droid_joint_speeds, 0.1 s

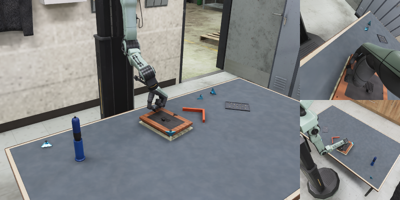R joints 17 1 88 23 -98 -111, 419 -39 46, 2 -21 -98, -10 97 -21, 9, tips 22 36 129, 24 75 130, 8 53 78, -13 51 69. Torso joints 794. Base. Camera 1615 -898 836, -74 51 -44, 56 83 1

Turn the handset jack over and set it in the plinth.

[0.00, -0.02, 0.00, 0.00, 0.02, -0.01, 0.95, 0.000, 0.000, 0.000, 0.000, 0.000, 0.000, 0.000, 0.000, 0.000, 0.000, 0.000, 0.000, 0.000, 0.000, 0.000, 0.00]
